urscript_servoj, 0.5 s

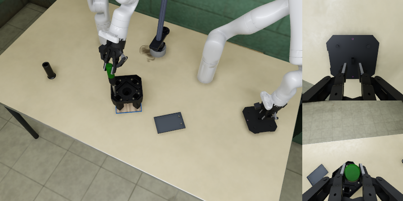R joints 29 15 -33 96 42 63 97, 449 -31 1094, 53 -5 -85, -12 -99 -1, 31. L joints -94 38 -37 113 31 43 94, 205 682 835, 0 -6 -100, -83 -56 3, 27. Camera 1017 433 1987, -47 -22 -85, -43 90 1
servoj([0.5003, 0.2639, -0.5726, 1.6684, 0.7383, 1.1071, 1.6872]) # right
rq_move(164) # right
servoj([-1.6481, 0.6634, -0.6542, 1.9743, 0.5447, 0.7460, 1.6428]) # left
rq_move(176) # left

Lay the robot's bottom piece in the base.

servoj([0.5008, 0.2589, -0.5755, 1.6488, 0.7292, 1.1268, 1.7026]) # right
rq_move(255) # right
servoj([-1.6358, 0.6866, -0.6306, 1.9887, 0.5686, 0.7046, 1.6268]) # left
